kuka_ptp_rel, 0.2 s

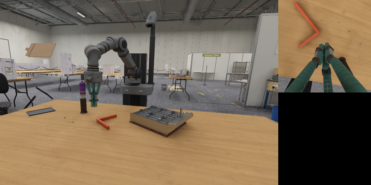R joints -22 44 36 81 -21 73 80, 599 -99 858, 0 -2 -100, 86 -52 1, 6. Torso joints 643. Base. Camera 1297 303 1086, -97 -18 -19, -19 98 2

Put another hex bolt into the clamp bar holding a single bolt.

PTP_REL {A1 -5.85, A2 2.82, A3 -3.67, A4 6.89, A5 1.28, A6 -3.90, A7 4.40}
GRIP(0.1)
